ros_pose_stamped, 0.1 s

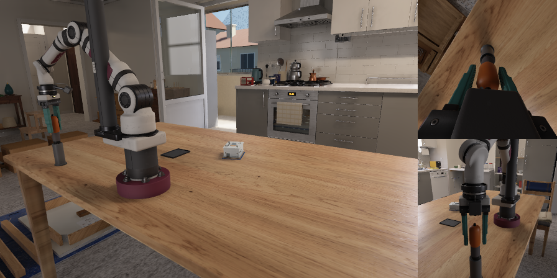R -58 482 155, 0 0 -100, 83 56 0, 44. Camera -507 -701 372, 74 62 -25, 63 -77 -3
pose: {position: {x: -0.0584, y: 0.4824, z: 0.1548}, orientation: {x: 0.469, y: 0.883, z: 0.000, w: 0.003}}
gripper: {position: 0.0436}

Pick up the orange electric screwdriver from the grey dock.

pose: {position: {x: -0.0584, y: 0.4824, z: 0.1498}, orientation: {x: 0.469, y: 0.883, z: 0.002, w: 0.001}}
